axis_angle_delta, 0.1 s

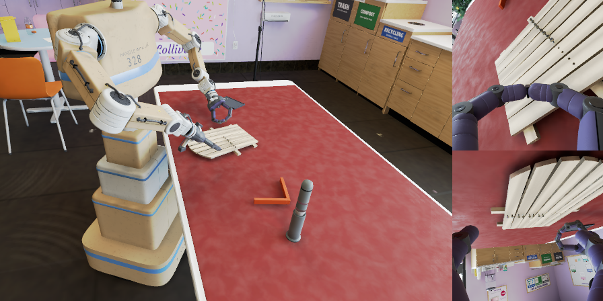R 392 -57 107, 24 72 -65, -87 45 18, 110, tips 0 -64 146, 0 63 147. L 402 214 58, 65 -62 -45, -73 -33 -60, 1, tips 0 9 130, 0 -9 131. Base. Camera 693 -1058 758, -18 81 -56, 97 25 6

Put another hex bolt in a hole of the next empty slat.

right position: 0.0 0.0 0.0; thumb: 0.0 0.0 0.0; index: 0.0 0.0 0.0
left position: 0.1 -1.4 0.1; rotation: -0.84 0.34 0.42 7.9; gripper: 0.0; thumb: 0.0 -0.5 -0.3; index: 0.0 0.8 -0.4
base: 0.0 0.0 0.0
